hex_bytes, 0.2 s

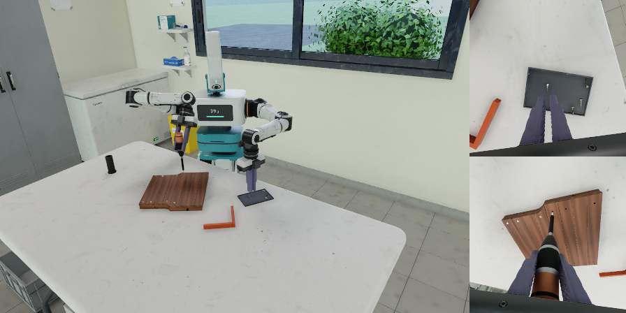R -310 687 1536, -21 84 -50, 92 0 -39, 36. L 42 812 1328, -1 100 0, 77 0 63, 10. Base. Camera 875, -2 44 90, 100 4 0

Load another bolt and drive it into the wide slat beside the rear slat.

81C7FF830800800800FFF82D80B9117EA7EF879D79800800800
